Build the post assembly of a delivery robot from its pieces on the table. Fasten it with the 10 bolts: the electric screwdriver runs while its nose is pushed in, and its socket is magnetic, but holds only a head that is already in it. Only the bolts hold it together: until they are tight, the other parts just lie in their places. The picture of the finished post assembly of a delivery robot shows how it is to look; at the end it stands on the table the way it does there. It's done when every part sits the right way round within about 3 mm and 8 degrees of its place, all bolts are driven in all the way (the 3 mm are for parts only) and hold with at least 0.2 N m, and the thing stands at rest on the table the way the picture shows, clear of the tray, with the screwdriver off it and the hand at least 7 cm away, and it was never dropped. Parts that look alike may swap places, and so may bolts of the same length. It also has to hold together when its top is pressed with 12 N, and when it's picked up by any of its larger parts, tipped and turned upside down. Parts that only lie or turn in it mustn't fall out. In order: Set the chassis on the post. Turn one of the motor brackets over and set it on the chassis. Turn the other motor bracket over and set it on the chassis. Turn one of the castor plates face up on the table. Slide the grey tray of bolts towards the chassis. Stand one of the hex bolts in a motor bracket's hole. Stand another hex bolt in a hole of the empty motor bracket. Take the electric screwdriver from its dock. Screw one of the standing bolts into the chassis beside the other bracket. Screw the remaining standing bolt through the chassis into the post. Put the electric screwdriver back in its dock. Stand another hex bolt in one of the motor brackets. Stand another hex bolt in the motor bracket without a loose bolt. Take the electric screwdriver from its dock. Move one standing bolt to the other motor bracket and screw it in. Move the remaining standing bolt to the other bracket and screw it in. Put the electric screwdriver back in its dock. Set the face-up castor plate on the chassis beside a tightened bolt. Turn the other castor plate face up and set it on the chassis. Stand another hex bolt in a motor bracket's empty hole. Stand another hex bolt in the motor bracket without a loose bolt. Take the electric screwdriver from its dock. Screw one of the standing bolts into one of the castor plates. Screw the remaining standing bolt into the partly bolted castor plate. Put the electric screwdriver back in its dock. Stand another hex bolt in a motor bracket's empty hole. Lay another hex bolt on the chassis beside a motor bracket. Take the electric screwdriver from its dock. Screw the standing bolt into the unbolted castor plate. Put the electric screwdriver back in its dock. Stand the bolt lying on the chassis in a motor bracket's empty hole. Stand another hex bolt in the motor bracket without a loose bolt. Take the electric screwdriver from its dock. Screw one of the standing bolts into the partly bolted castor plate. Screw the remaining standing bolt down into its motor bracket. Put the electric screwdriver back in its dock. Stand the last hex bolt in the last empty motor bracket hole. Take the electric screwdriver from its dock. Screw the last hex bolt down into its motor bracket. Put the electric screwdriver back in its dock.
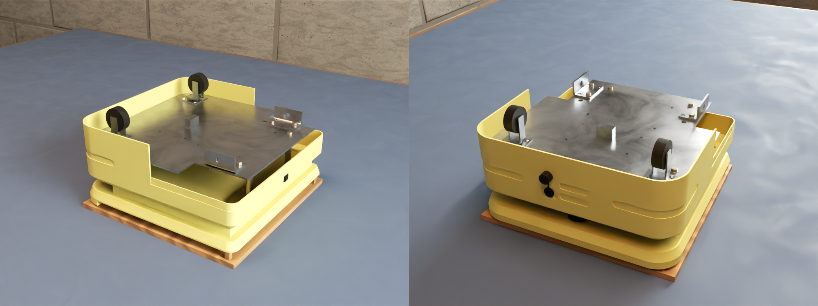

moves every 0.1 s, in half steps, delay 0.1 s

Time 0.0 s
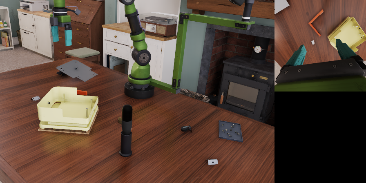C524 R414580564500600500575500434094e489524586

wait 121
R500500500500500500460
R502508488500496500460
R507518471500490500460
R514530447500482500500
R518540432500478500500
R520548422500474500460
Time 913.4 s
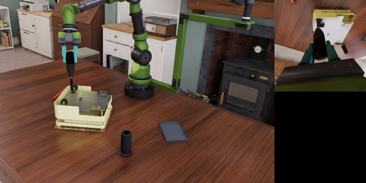C524 R429595537506593463599499514037e497523585

hold
R500508500
hold
R500508500
hold
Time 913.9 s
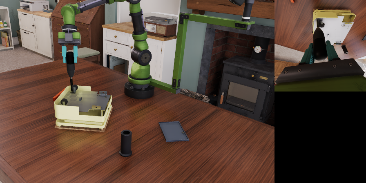C524 R429595537506593463599499514037e496523585

R500508500
hold
R500508500
hold
R500508500
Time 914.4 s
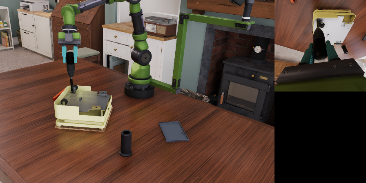C524 R429595537506593463599499514037e496523585

hold
hold
R500508500
hold
hold
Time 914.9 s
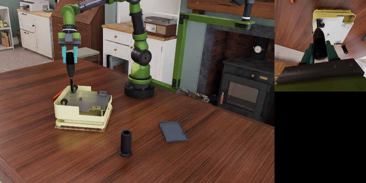C524 R429595537506593463599499514037e496523585

R500508500
hold
R500508500
hold
R500508500
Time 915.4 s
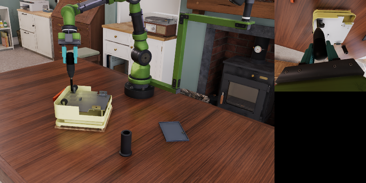C524 R429596537506593463599499514037e496523585

hold
R500508500
hold
R500510500
hold
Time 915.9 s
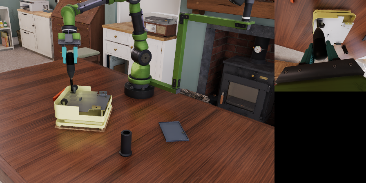C524 R429596537506593463599499514037e496523585

hold
hold
hold
hold
hold
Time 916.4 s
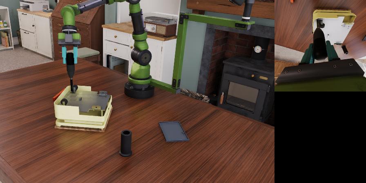C524 R429596537506593463599499514037e496523585

hold
hold
hold
hold
R500502500
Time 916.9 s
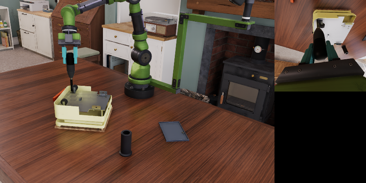C524 R429596537506593463599499514037e496523585

R500490500
R500480500
R500472500
R500466500
R500474500
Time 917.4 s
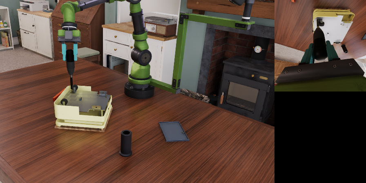C524 R429592537506593464599499514037e497523586

R500484500
hold
hold
R500498500
hold
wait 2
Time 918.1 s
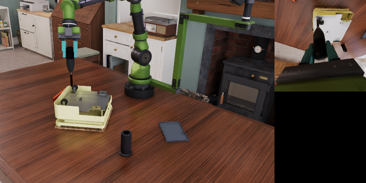C524 R429589537506593464599499514037e498522586

hold
hold
hold
hold
hold
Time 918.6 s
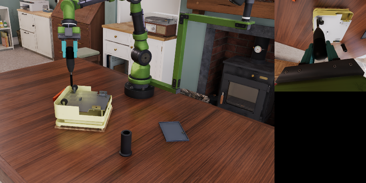C524 R429589537506593464599499514037e498522586

hold
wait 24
R500492500498504499500
R504478501498510499500
R512470502497518497500
R525474503493528495500
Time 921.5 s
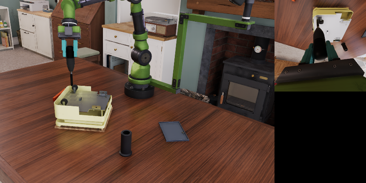C524 R430587537505593463599499510037e499522587

R535482505492534493500
R541488505490536492500
R543492506490536492500
R542496508491536490500
R544496508489536489500
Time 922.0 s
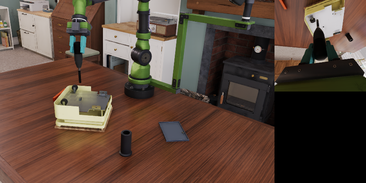C524 R439583538498589455598493481037e511521594

R544498508487534489500
R543500510487534489500
R544504513488534487500
R542508512490532487500
R535514509489528489500
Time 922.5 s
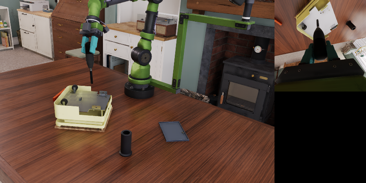C524 R450583541491585448585480452037e526523602

R526518506490522492500
R515524499494514493500
R505520498
R501510498
R500502500
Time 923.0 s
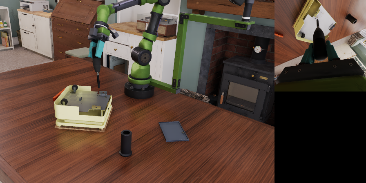C524 R456589541487582444574471440037e533525605

hold
hold
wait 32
R503502499
R503506497
R504512495
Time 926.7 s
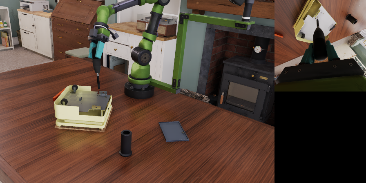C524 R456590541487582444574471440037e533525605

R502514494
R502512494
R501510496
R501510496
R501508496
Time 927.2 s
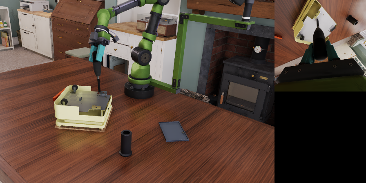C524 R457593540487582444574471440037e532525604

R501506498
R500504500
R500502500
R503500499
R503500499497488503500
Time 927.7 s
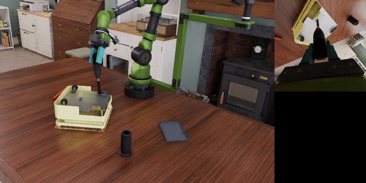C524 R457595539487582444575471440037e531524604

R503500499495474509500
R503498499496466511500
R503498497496464511500
R503498497496462511500
R504498500495462513500
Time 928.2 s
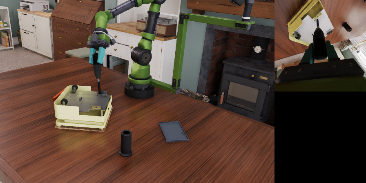C524 R458595539495579439588475459037e527524605

R504498500495464513500
R504500500496464511500
R504500500496464511500
R504500500496464511500
R504500500496462511500
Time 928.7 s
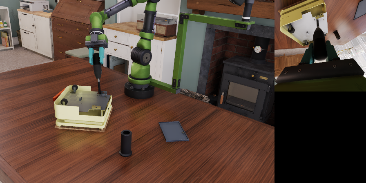C524 R459595539507577436598484492037e521522604

R504500500496462511500
R504500500496464511500
R506502500496464511500
R506502500496464511500
R506502500496464511500
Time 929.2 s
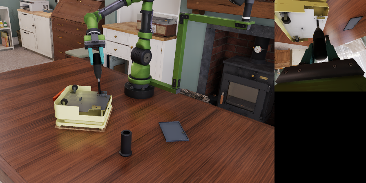C524 R460595539520576438596495526037e515521601

R504500501497474507500
R502496501
R499492502
R499486502
R504478489512500502500
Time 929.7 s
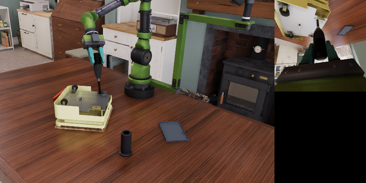C524 R460594539527576441590502543037e512521599

R512472468526500510500
R515470456535500516500
R515472455534500513500
R512482470522500509500
R505492487
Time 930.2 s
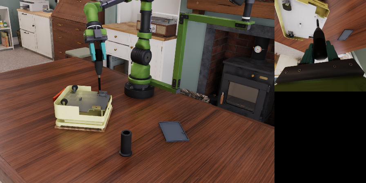C524 R463588532520589460590499543037e514521599

hold
hold
Re490500513
hold
hold
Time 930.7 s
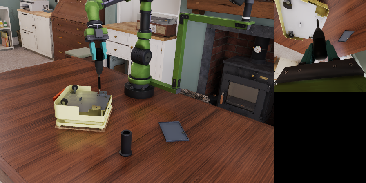C524 R464587530518591463590499543037e513521599

R499498502
hold
hold
hold
hold
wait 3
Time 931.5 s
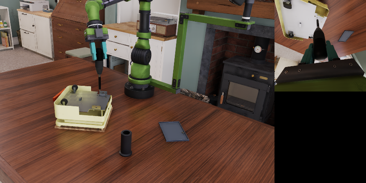C524 R464587530519591463590499543037e512521600

hold
hold
hold
hold
hold
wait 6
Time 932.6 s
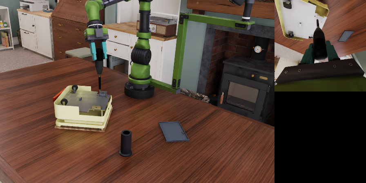C524 R464587530519591463590499543037e512521600

hold
hold
hold
hold
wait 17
R501504496502500501500
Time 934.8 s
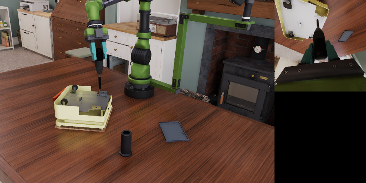C524 R464587530519591463590499543037e512521600

R504514489506500502500
R507518488506500502500
R506514490506500502500
R502508494
hold
